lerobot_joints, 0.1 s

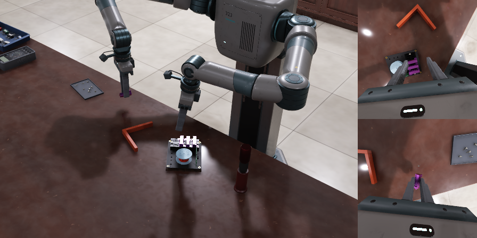R joints 106 59 -121 123 -91 69 -90, 492 -320 63, 0 3 -100, -48 -88 -3, 19. L joints 89 29 -89 109 -89 79 23, 557 38 123, 0 -20 -98, -84 -53 10, 64. Torso joints 626. Base. Camera 1709 943 1217, -63 -50 -60, -63 77 2
{"right_j1.pos": 106.2, "right_j2.pos": 59.0, "right_j3.pos": -121.2, "right_j4.pos": 122.8, "right_j5.pos": -91.4, "right_j6.pos": 69.4, "right_j7.pos": -89.8, "right_grip.pos": 14, "left_j1.pos": 89.3, "left_j2.pos": 28.8, "left_j3.pos": -89.4, "left_j4.pos": 108.7, "left_j5.pos": -88.8, "left_j6.pos": 79.1, "left_j7.pos": 22.5, "left_grip.pos": 50, "t1.pos": 626.2, "forward.pos": 0.0, "left.pos": 0.0, "turn_left.pos": 0.0}

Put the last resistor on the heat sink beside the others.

{"right_j1.pos": 107.8, "right_j2.pos": 60.8, "right_j3.pos": -117.9, "right_j4.pos": 121.2, "right_j5.pos": -83.3, "right_j6.pos": 67.2, "right_j7.pos": -97.4, "right_grip.pos": 7, "left_j1.pos": 87.2, "left_j2.pos": 30.5, "left_j3.pos": -84.6, "left_j4.pos": 109.3, "left_j5.pos": -86.4, "left_j6.pos": 73.1, "left_j7.pos": 17.4, "left_grip.pos": 50, "t1.pos": 629.5, "forward.pos": 0.0, "left.pos": -0.1, "turn_left.pos": 0.0}
